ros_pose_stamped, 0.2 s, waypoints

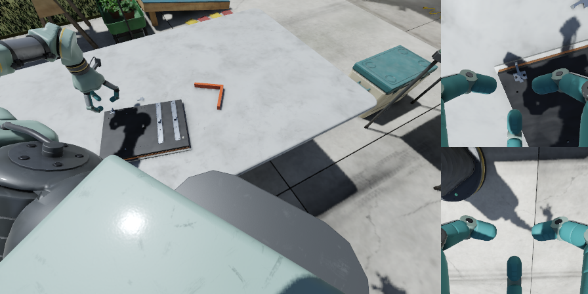R 384 -344 1030, 0 0 -100, 43 -90 0, 43, tips 0 -30 133, 26 15 133, -25 14 133. L 316 680 828, -1 -1 -100, 83 -56 0, 44, tips 0 30 133, 26 -15 133, -26 -15 133. Base. Head 30 59. Camera 83 35 1370, 45 26 -85, 50 -87 0
right_pose: {position: {x: 0.3843, y: -0.3441, z: 1.0295}, orientation: {x: -0.975, y: -0.222, z: -0.001, w: 0.000}}
right_gripper: {position: 0.0433}
right_thumb: {thumb_x: 0.0000, thumb_y: -0.0303, thumb_z: 0.1330}
right_index: {index_x: 0.0257, index_y: 0.0145, index_z: 0.1329}
right_middle: {middle_x: -0.0254, middle_y: 0.0144, middle_z: 0.1326}
left_pose: {position: {x: 0.3157, y: 0.6802, z: 0.8282}, orientation: {x: 0.884, y: 0.467, z: -0.005, w: 0.002}}
left_gripper: {position: 0.0440}
left_thumb: {thumb_x: 0.0000, thumb_y: 0.0299, thumb_z: 0.1327}
left_index: {index_x: 0.0261, index_y: -0.0150, index_z: 0.1326}
left_middle: {middle_x: -0.0261, middle_y: -0.0148, middle_z: 0.1328}
base: {forward: 0.0000, left: 0.0000, turn_left: 0.000}
head: {pan: 0.523, tilt: 1.021}

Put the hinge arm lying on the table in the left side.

right_pose: {position: {x: 0.3845, y: -0.3448, z: 1.0292}, orientation: {x: -0.975, y: -0.222, z: -0.001, w: 0.002}}
right_gripper: {position: 0.0435}
right_thumb: {thumb_x: 0.0000, thumb_y: -0.0302, thumb_z: 0.1330}
right_index: {index_x: 0.0259, index_y: 0.0145, index_z: 0.1330}
right_middle: {middle_x: -0.0256, middle_y: 0.0146, middle_z: 0.1327}
left_pose: {position: {x: 0.3930, y: 0.6577, z: 0.8318}, orientation: {x: 0.992, y: 0.127, z: -0.006, w: 0.002}}
left_thumb: {thumb_x: 0.0000, thumb_y: 0.0298, thumb_z: 0.1327}
left_index: {index_x: 0.0262, index_y: -0.0149, index_z: 0.1325}
left_middle: {middle_x: -0.0262, middle_y: -0.0148, middle_z: 0.1327}
head: {pan: 0.521, tilt: 1.021}
